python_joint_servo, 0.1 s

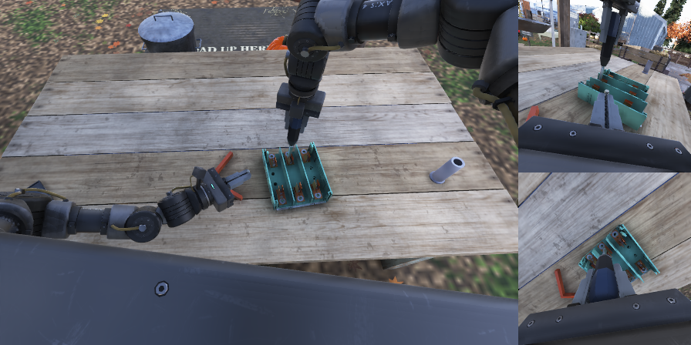R joints 101 -2 -121 75 -62 18 0, 571 -39 182, 0 0 -100, -21 -98 0, 33. L joints 29 45 -92 113 32 -9 -144, 441 88 100, 66 -73 -18, -74 -67 0, 3. Torso joints 775. Base. Head 7 60. Camera 115 8 694, 50 6 -87, 12 -99 0
right.servo_j([1.758, -0.032, -2.107, 1.302, -1.090, 0.320, -0.001])
right.gripper.move(0.033)
left.servo_j([0.509, 0.784, -1.613, 1.969, 0.557, -0.158, -2.520])
left.gripper.move(0.003)
torso.move(0.775)
base.move(0.000, 0.000, 0.000)
head.move(0.122, 1.049)

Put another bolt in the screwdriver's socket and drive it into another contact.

right.servo_j([1.782, -0.022, -2.092, 1.322, -1.103, 0.331, 0.006])
right.gripper.move(0.000)
left.servo_j([0.509, 0.784, -1.613, 1.970, 0.557, -0.159, -2.521])
left.gripper.move(0.000)
